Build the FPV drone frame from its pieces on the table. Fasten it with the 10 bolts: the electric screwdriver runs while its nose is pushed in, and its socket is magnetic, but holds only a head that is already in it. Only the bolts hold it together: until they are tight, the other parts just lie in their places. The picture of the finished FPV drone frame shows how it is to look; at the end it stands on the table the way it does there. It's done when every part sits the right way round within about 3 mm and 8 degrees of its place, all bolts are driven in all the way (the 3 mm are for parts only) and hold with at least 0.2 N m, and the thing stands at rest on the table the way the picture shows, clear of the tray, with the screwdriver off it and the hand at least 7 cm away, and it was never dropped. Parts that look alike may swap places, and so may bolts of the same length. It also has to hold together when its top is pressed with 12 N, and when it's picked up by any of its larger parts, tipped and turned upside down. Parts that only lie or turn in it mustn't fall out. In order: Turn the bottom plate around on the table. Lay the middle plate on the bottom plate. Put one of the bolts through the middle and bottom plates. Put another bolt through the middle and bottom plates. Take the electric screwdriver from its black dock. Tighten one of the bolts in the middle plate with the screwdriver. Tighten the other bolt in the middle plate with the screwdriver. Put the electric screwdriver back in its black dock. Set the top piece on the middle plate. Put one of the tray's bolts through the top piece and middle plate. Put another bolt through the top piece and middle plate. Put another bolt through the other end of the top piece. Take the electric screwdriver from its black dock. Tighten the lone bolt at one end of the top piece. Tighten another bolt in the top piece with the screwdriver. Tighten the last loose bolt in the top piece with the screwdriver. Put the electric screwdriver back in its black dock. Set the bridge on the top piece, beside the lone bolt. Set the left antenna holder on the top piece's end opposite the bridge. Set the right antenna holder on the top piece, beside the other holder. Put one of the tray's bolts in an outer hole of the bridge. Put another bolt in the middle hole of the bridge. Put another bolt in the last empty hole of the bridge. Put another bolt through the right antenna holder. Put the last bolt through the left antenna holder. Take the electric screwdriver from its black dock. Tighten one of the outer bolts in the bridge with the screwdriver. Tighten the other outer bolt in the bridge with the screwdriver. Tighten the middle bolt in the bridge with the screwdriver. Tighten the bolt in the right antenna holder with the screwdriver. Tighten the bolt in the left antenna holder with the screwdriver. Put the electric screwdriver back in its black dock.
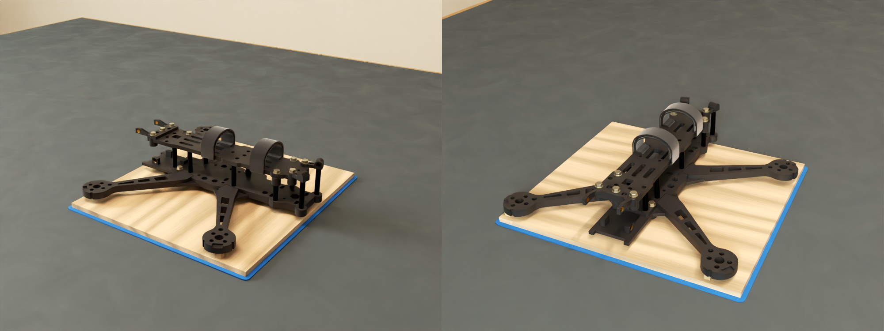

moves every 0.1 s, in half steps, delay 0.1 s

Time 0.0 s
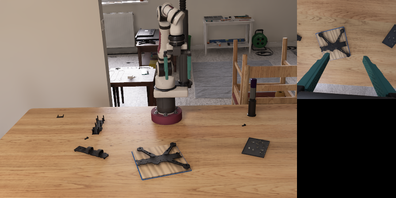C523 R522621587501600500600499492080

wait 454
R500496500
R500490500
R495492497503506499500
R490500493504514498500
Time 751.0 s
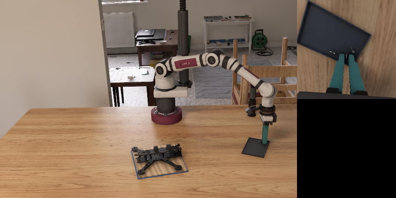C523 R619707595500600501509499600010

R500506500499500502497
R500504500
hold
hold
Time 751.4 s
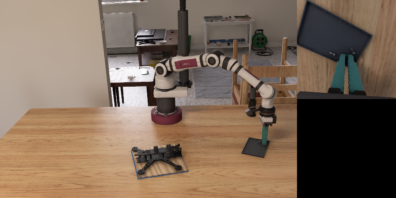C523 R619708595499600500509500600007

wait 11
R500500500
R500496500500498500500
R498490499500488500500
R495488497500476500500
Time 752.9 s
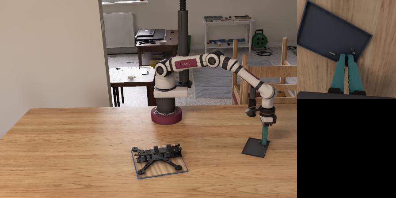C523 R619707595499600500508500600007

R492492494500464500500
R490498493500458500500
R491504496500464500500
R495510497500476500500
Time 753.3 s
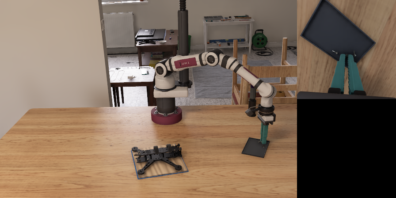C523 R617706594499600500482500598007

R498510499
R498508499500496500504
R500504500
hold
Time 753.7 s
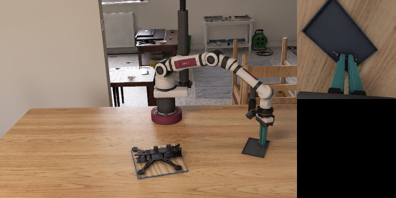C523 R617708594500600500474500597008

R500498500
R500492500
R502482501
R504474501
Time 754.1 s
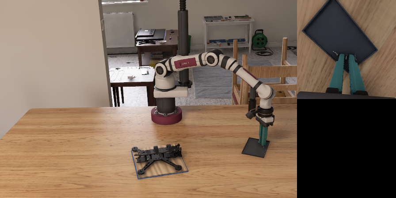C523 R617707594500600500474500597011

R504476501
R503480502
hold
R502496501
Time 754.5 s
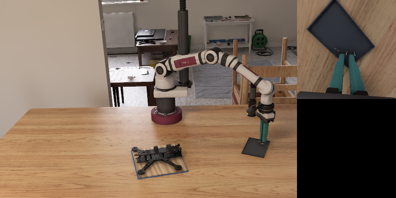C523 R618702594500600500474500597011

hold
R500500500
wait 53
R498502499
R492506497
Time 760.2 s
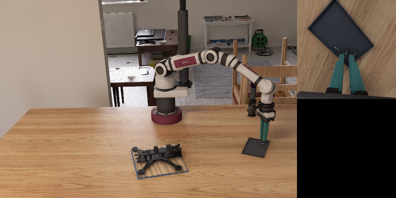C523 R618702594500600500474500597011

R486512495
R483516493
R485516494
R489514498
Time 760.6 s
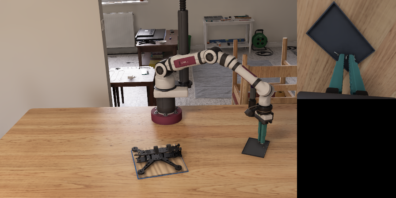C523 R615705593500600500474500597011

R496514499
R498514499
R500512500
hold
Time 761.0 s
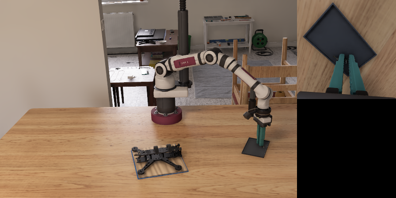C523 R614708593499600500474500597011

R500504500499498497490
hold
R500504500500500500500
hold
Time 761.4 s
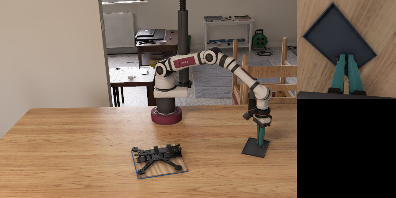C523 R614708593501600500473500596007

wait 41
R500500500
R500492500
R498478499
R497462498502502501500
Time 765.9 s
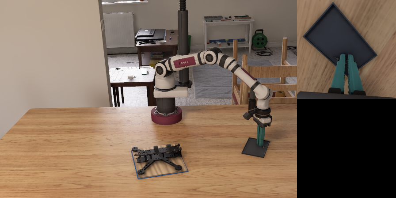C523 R614707593500600500474500596006

R491452492503508499500
R479450481506518499500
R462456470510532500500
R443468456516546498500
